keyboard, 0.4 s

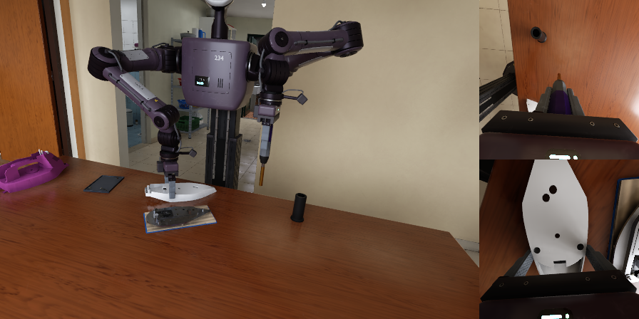R -231 463 939, 1 100 0, 39 0 -92, 102. L 97 211 784, -1 100 0, -28 0 -96, 29. Base. Camera 493, 3 32 95, 100 -8 0

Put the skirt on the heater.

R> r21 x10 L> x29
